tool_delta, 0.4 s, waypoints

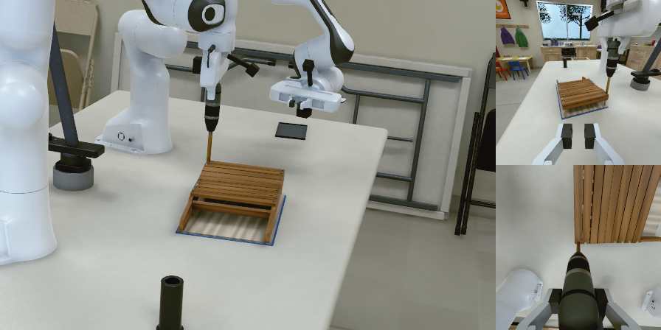R -47 495 1883, 0 100 1, -14 1 -99, 37. L 175 557 2056, -44 7 -90, -90 0 44, 14. Camera 751, 3 34 94, 100 -8 0

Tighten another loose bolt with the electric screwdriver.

R500504488499502501465 L500500500500499501500
